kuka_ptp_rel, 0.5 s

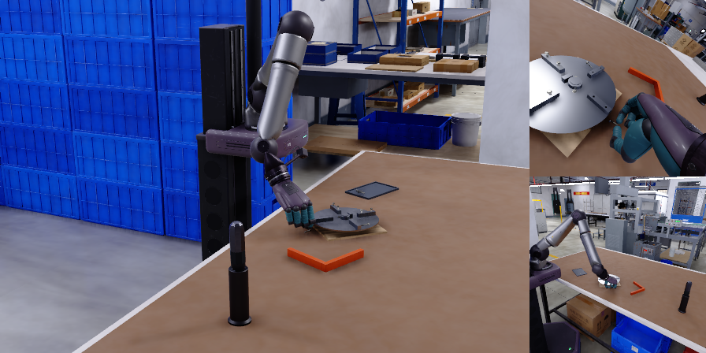R joints 45 49 -24 109 104 41 -116, 355 -376 9, 9 15 -98, 85 -53 0, 0, tips 18 37 107, 18 57 108, 6 44 75, -10 40 66, -21 39 60. Torso joints 631. Base. Camera 1054 -1987 682, -43 86 -29, 89 45 -1

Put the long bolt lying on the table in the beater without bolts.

PTP_REL {A1 -0.92, A2 1.91, A3 1.05, A4 -1.24, A5 2.46, A6 -1.00, A7 -0.80}
